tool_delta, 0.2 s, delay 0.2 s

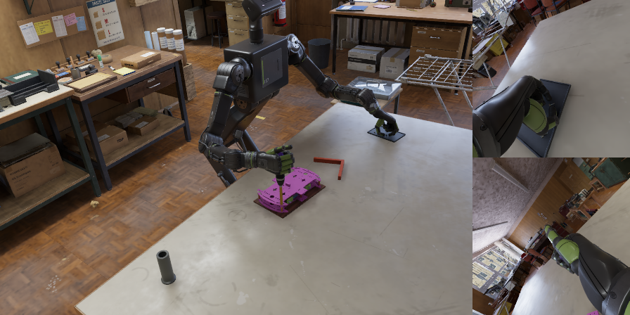R 139 744 1233, 94 -3 34, 34 -8 -94, 0, tips 66 95 80, 22 42 74, 5 41 74, -12 38 72, -28 41 73. L 630 999 1732, -2 98 -21, -100 0 10, 5, tips 18 -32 107, 18 -62 108, 7 -44 74, -10 -40 66, -21 -39 60. Base. Camera 1759, -5 52 85, 100 9 0

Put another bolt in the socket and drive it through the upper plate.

R495499499500500501500t499501499i500501495m500501495r500501496l500500498 L498501509500500500500t500500500i500500500m500500500r500500500l500500500 B500500500
